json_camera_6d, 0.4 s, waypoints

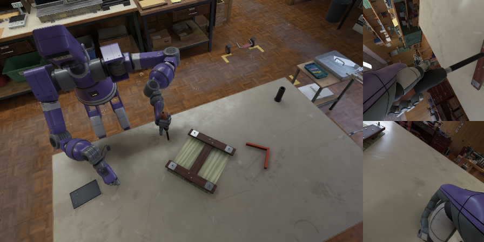R -355 329 1168, 13 56 82, 57 63 -52, 0, tips 18 40 106, 19 53 108, 7 44 64, -10 42 57. L -32 27 1002, 86 51 -2, 47 -77 44, 0, tips 65 -96 79, 21 -30 72, 5 -26 64, -11 -25 57. Base. Camera 1119, -5 -61 -79
{"right": {"position": [-0.355, 0.329, 1.168], "rotation": [0.810, -0.538, 0.235, 0.572, 0.631, -0.524], "gripper": 0.000, "thumb": [0.018, 0.040, 0.106], "index": [0.019, 0.053, 0.108], "middle": [0.007, 0.044, 0.064], "ring": [-0.010, 0.042, 0.057]}, "left": {"position": [-0.032, 0.027, 1.002], "rotation": [-0.205, 0.391, 0.897, 0.466, -0.767, 0.441], "gripper": 0.000, "thumb": [0.065, -0.096, 0.079], "index": [0.021, -0.030, 0.072], "middle": [0.005, -0.026, 0.064], "ring": [-0.011, -0.025, 0.057]}, "base": [0.000, 0.000, 0.000]}

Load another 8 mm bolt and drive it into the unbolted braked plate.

{"right": {"position": [-0.356, 0.322, 1.159], "rotation": [0.814, -0.533, 0.232, 0.566, 0.634, -0.527], "gripper": 0.000, "thumb": [0.019, 0.044, 0.104], "index": [0.020, 0.049, 0.105], "middle": [0.007, 0.045, 0.064], "ring": [-0.010, 0.042, 0.056]}, "left": {"position": [-0.032, 0.026, 1.001], "rotation": [-0.213, 0.387, 0.897, 0.462, -0.769, 0.441], "gripper": 0.000, "thumb": [0.064, -0.096, 0.080], "index": [0.021, -0.030, 0.069], "middle": [0.005, -0.030, 0.061], "ring": [-0.011, -0.028, 0.054]}, "base": [0.000, 0.000, 0.000]}
